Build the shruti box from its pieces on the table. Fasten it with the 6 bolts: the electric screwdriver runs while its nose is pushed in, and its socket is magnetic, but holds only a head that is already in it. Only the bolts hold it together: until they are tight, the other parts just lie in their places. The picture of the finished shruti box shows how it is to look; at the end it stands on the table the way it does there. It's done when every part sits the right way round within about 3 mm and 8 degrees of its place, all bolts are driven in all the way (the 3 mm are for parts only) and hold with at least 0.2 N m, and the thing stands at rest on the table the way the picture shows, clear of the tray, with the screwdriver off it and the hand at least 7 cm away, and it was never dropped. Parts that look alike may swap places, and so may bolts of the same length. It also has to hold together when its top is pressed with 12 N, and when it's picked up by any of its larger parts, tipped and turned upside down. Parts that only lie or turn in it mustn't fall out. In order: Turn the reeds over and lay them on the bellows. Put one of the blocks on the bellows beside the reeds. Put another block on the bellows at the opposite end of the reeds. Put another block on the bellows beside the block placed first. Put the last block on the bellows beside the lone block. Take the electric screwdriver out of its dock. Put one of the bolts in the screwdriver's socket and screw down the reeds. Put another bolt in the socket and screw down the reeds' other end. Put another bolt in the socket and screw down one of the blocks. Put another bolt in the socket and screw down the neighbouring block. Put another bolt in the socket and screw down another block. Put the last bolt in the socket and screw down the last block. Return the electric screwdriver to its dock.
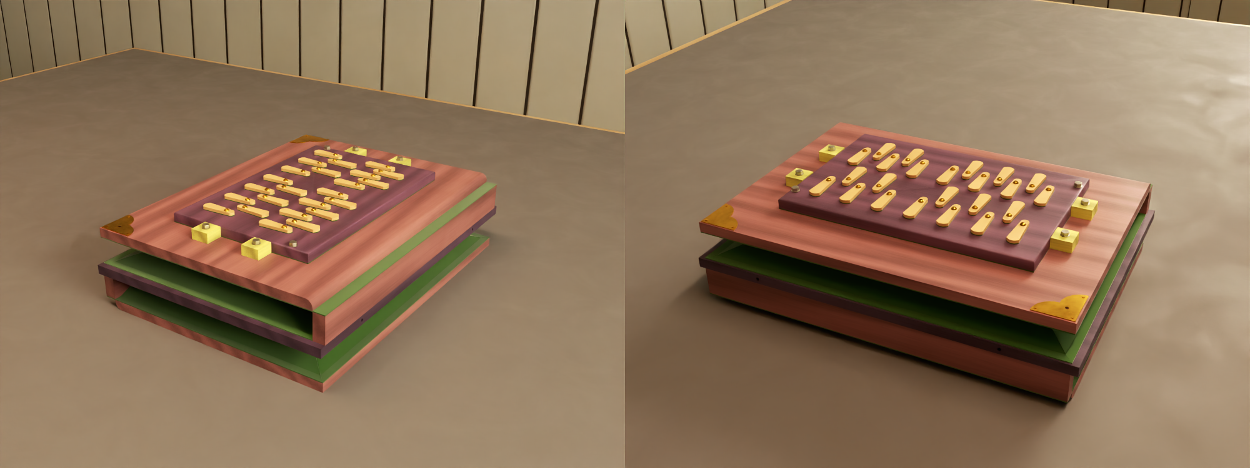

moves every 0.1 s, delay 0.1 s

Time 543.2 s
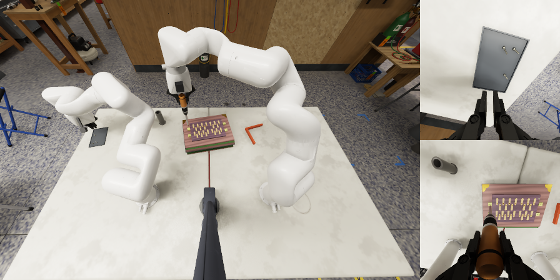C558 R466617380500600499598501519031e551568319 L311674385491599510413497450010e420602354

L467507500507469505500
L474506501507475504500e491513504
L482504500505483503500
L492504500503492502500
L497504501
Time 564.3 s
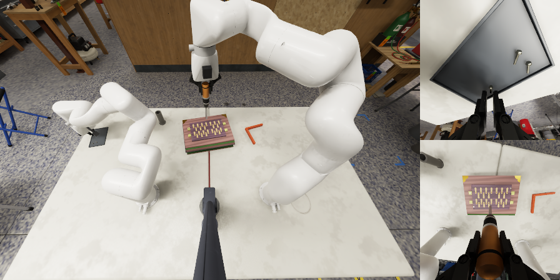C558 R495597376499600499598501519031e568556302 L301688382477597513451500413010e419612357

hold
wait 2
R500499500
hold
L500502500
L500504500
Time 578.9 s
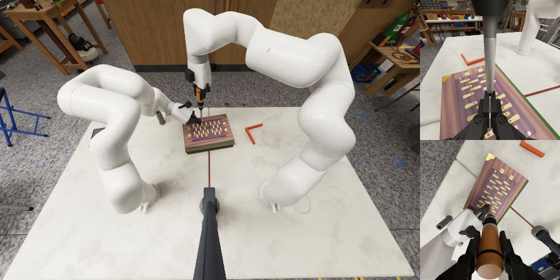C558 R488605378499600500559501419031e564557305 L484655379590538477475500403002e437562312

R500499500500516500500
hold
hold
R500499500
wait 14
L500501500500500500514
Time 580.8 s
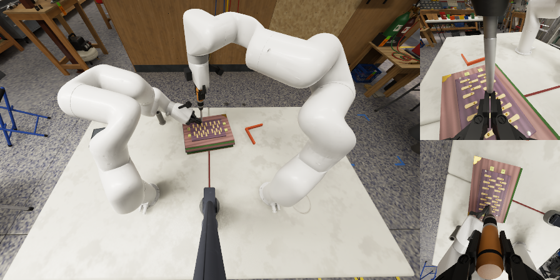C558 R488605378499600500539501408031e565557305 L484655378590538477475499403002e437562312

L500501500500500500504
L499500501
L493496502
L486492504
R499497499500497500500 L478487506
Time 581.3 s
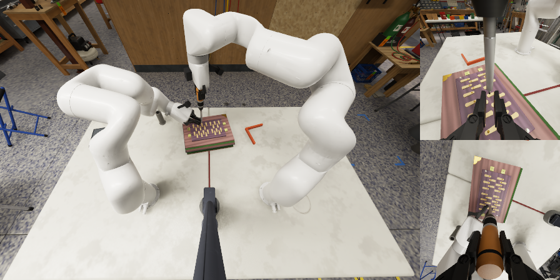C558 R488605378499600500539501408031e565557305 L482654379590538477475499403009e437562313

R497495498500493500500 L472484506501500501500e492497497
R492497496500486500500 L463487504501500504500
R489501494499479500500 L457493501501501507500
R485504492499472500500 L452499498502500510500
R484503493500469500500 L449503497502500511505
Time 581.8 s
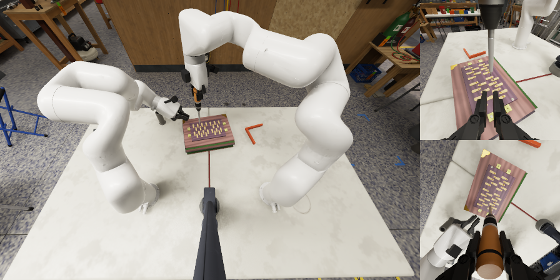C558 R484605376499600499561500421031e563558306 L463648381587545478476500403010e431560311

R483505491501467500500 L449505495502500512500
R483509491500467500500 L447505495503501513500e488495490
R483509492500468500500 L447504495503501513500
R484512492500467500500 L448504495502500513497
R484514491500468500500 L448504495502500513500
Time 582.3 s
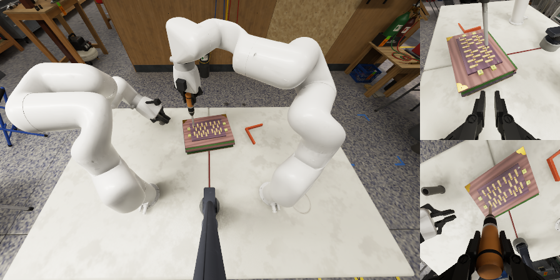C558 R475609371500600499596500472031e560560308 L434651378575564481476499403015e422556305

R485512492500471501500 L450505495502501513500
R487512494499475500500 L447505496503500513500e493498494
R491508496500482500500 L449506496503500513500
R495505498500490501500 L450507495502500513500
R498504498 L448507495502500513500
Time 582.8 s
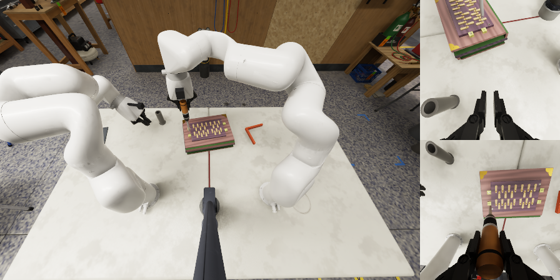C558 R468616368500600499599500517031e557561310 L407654375558580485477498403012e417555301

R501503500500499500500 L449507496503500513500e501501503
R501502501 L449508496503500513500
L449508496503500513500
R500500500 L449509496502500513500
L449510497502500512500e509506519
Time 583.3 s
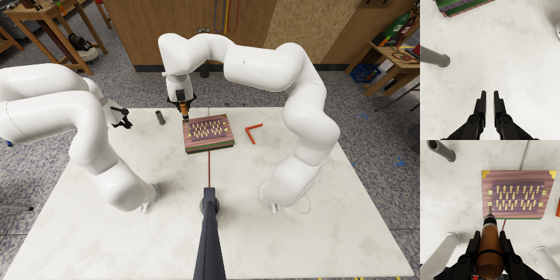C558 R468617368499600499598501519031e557561310 L378658373538592490478498402012e417556304

L450511497503500512500
L448512496503499513500e504508520
L447512497503499513500
L451512497503500512500
L450513495503500513500
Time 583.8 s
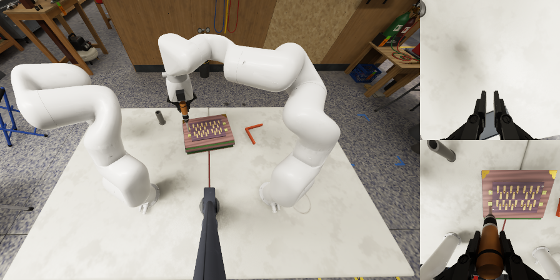C558 R468617368499600499598501519031e557561310 L350664371516599494480498402012e419560315

L450514496504500513500e489507514
L449513496504500513500e481505508
L448512495504499513500e476503504
L450512497504499512500e474504504
L450513497503500512500e473506504
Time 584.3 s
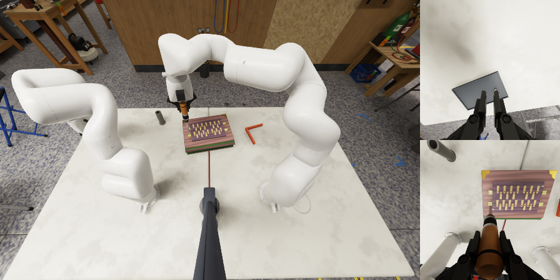C558 R468617368499600499598501519031e557561310 L322671368494600500481499402012e411564322

L451512497504500512500e473507503
L460510499504500511500e476506501
L468508498503499509500e479505499
L481505501502500506500
L492505500e492501498
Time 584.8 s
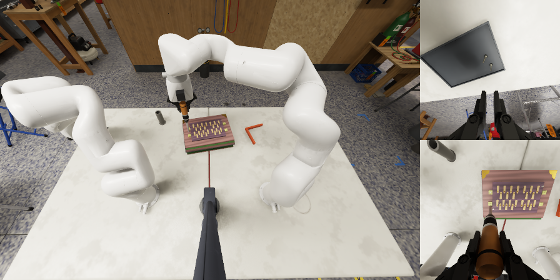C558 R468617368499600499598501519031e557561310 L300676366476597504482499402012e397567324

L499505501
L500503500
L501502501
hold
hold
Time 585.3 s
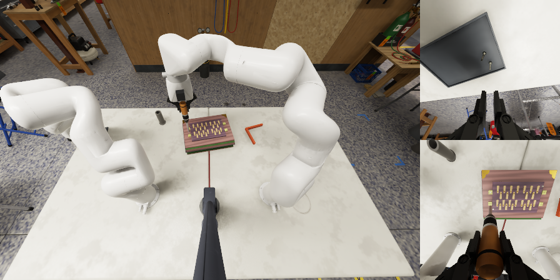C558 R468617368499600499598501519031e557561310 L299678366475597504482500402012e395568324

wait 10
R500501500
R500503501
R500505501
R500505501
R500504500
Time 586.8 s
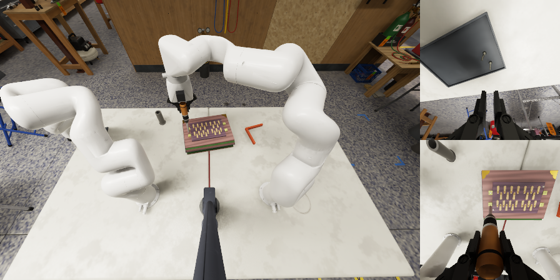C558 R468619368499600499598501519031e557561310 L299678366475597505482500402012e395568323

R500503500
R500503500
R500504500
R500504500
R500504499
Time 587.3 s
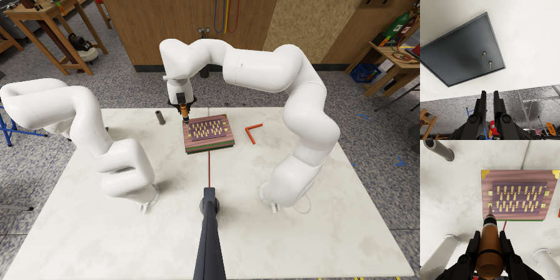C558 R468621368499600499598501519031e557561310 L299678366475597505482500402012e395568323

R500503500
R500502500
R500501500
R500501500
R500501500
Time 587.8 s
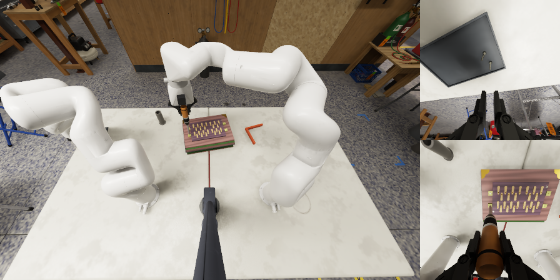C558 R468623368499600499598501519031e557561310 L299678366475597505482500402012e395568323

R500502500
R500499500
hold
hold
hold
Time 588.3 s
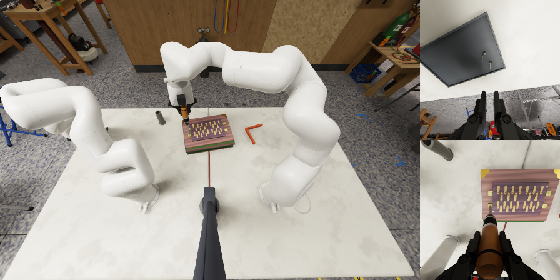C558 R468623368499600498598501519031e557561310 L299678366475597505482500402012e395568323

hold
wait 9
R499499499
R498500499
R499500498
R501500499
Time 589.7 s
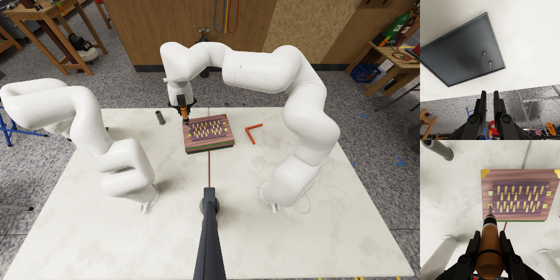C558 R467623368499600499598501519031e557561310 L299678366475597505482500402012e395568323

R502500500
R502499502
hold
R500499502
R499499501
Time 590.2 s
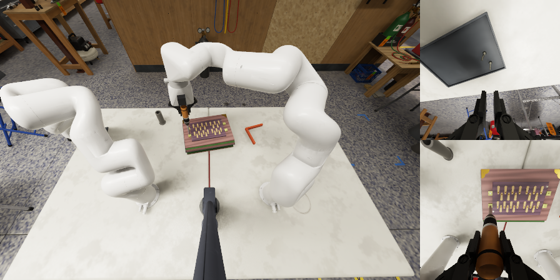C558 R468623368499600499598501519031e558561310 L299678366475597505482500402012e395568323

R498499500
hold
R499499499
R500499499
R501499499
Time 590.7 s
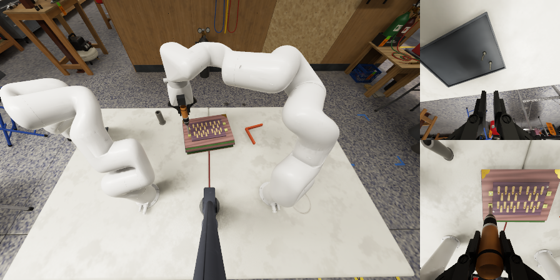C558 R467624368500600499598501519031e557561310 L299678366475597505482500402012e395568323

hold
hold
hold
hold
hold
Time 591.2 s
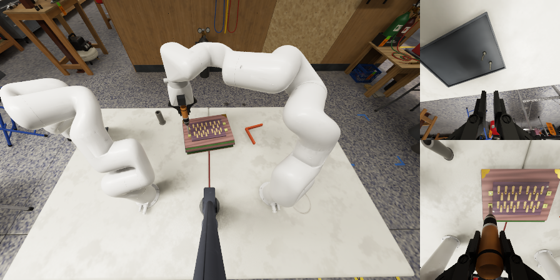C558 R468623368499600499598501519031e557561310 L299678366475597505482500402012e395568323

hold
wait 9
R500500501
R500501501
R500502500
hold
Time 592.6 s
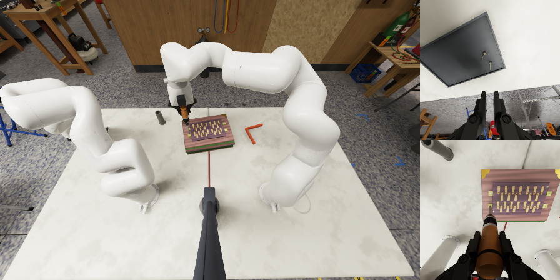C558 R468624368499600499598501519031e557561310 L299678366475597505482500402012e395568323

R501501499
R502501499
R502502499
R501502500
R500502500
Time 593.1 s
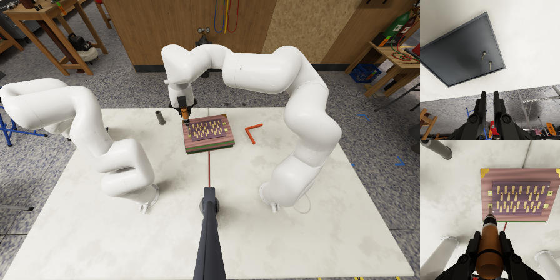C558 R468625367499600499598501519031e558561310 L299678366475597505482500402012e395568323

R500502500
R500502500
R500499500
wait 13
R500500499500500499500
R501503499
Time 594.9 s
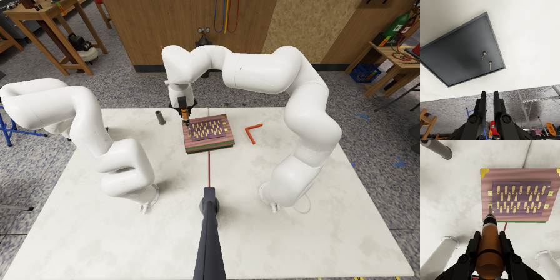C558 R468626368499600499598501519031e558561310 L299678366475597505482500402012e395568323

R501505499
R501507500
R501507500
R502507500
hold
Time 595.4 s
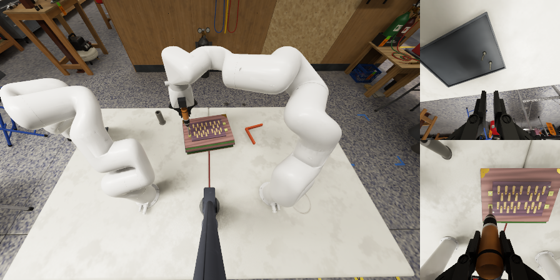C558 R468626367499600499598501519031e558561310 L299678366475597505482500402012e395568323

R502507499
hold
hold
hold
R501507500
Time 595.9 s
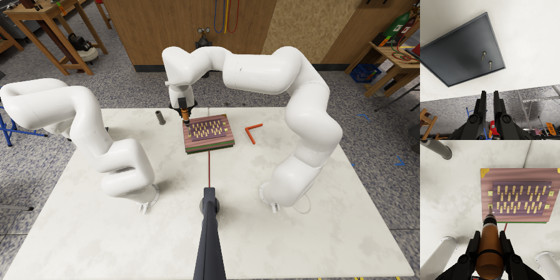C558 R468626367499600499598501519031e558561309 L299678366475597505482500402012e395568323

hold
hold
R502507499
hold
hold
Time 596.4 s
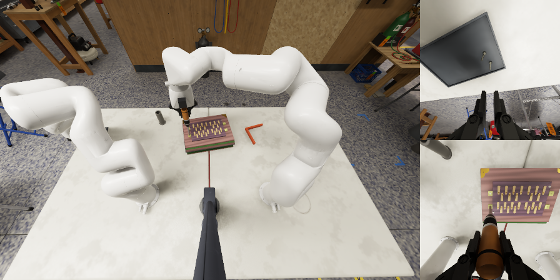C558 R468627367499600499598501519031e558561309 L299678366475597505482500402012e395568323

R501507500
hold
hold
hold
hold
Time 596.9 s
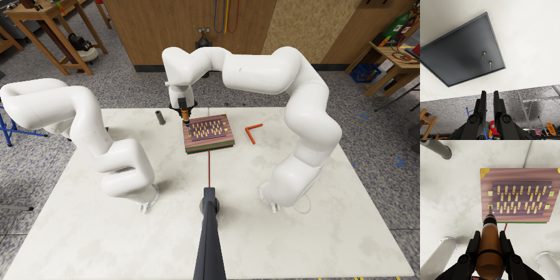C558 R468627367499600499598501519031e558561309 L299678366475597505482500402012e395568323

R502507499
hold
hold
R502507500
R502508499
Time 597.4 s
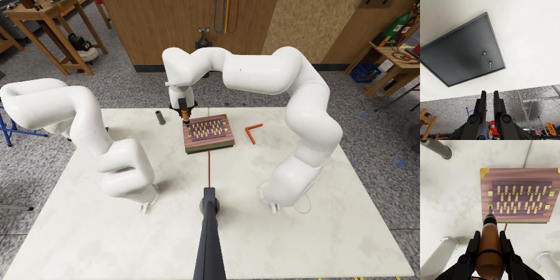C558 R468627367499600499598501519031e558561309 L299678366475597505482500402012e395568323

hold
hold
hold
hold
R502508499
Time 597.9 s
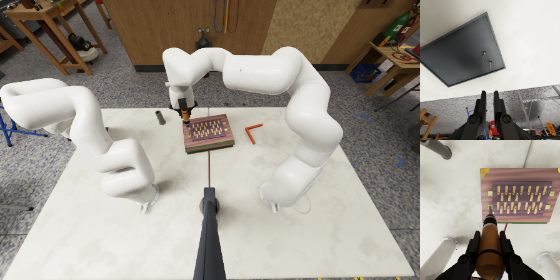C558 R468627367499600499598501519031e558560309 L299678366475597505482500402012e395568323

hold
hold
hold
hold
hold
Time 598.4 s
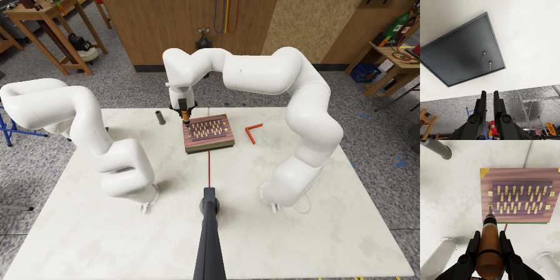C558 R468627367499600499598501519031e558560309 L299678366475597505482500402012e395568323

R502508499
hold
hold
hold
hold
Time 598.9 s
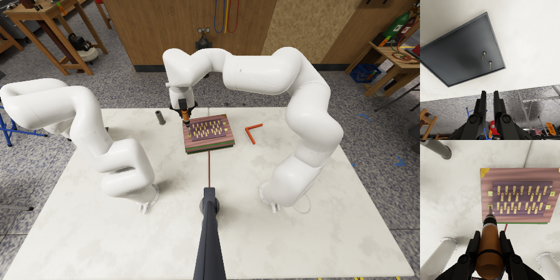C558 R468628367499600499598501519031e558560309 L299678366475597505482500402012e395568323

R502508499
hold
hold
hold
hold
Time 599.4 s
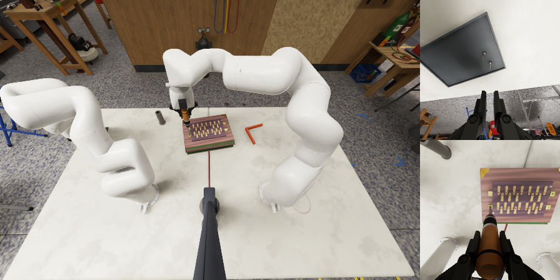C558 R468628367499600499598501519031e558560309 L299678366475597505482500402012e395568323

hold
R502508499
hold
hold
hold
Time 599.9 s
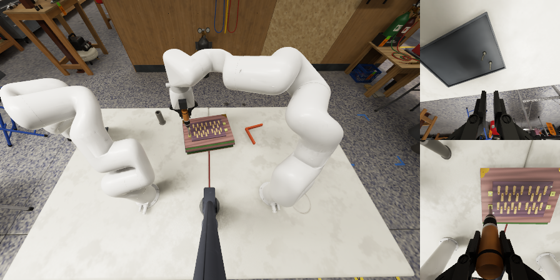C558 R468628367499600499598501519031e558560309 L299678366475597505482500402012e395568323

hold
hold
hold
hold
hold
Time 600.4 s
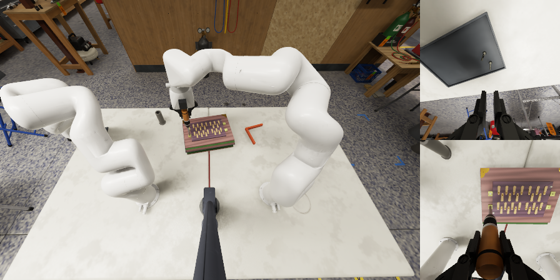C558 R468628367499600499598501519031e558560309 L299678366475597505482500402012e395568323

hold
hold
hold
hold
hold
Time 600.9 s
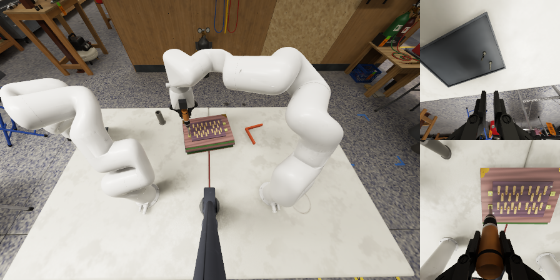C558 R468628367499600499598501519031e558560309 L299678366475597505482500402012e395568323

hold
hold
hold
hold
hold
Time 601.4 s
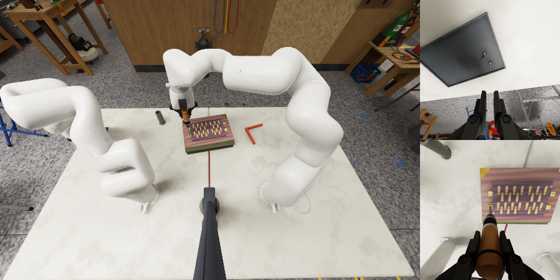C558 R468628367499600499598501519031e558560309 L299678366475597505482500402012e395568323

hold
hold
hold
hold
hold
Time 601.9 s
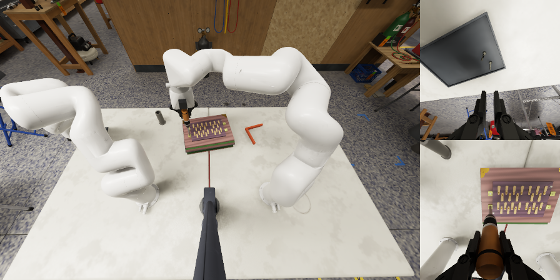C558 R468628367499600499598501519031e558560309 L299678366475597505482500402012e395568323

hold
hold
hold
hold
hold
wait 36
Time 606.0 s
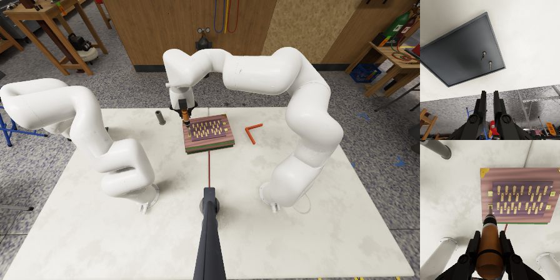C558 R468628367499600499598501519031e558560309 L299678366475597505482500402012e395568323

hold
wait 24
R502504499 L503505499
R502499499 L508511498500501500500e496499496
R502495499 L513517498
R502490500 L513517498e495499495
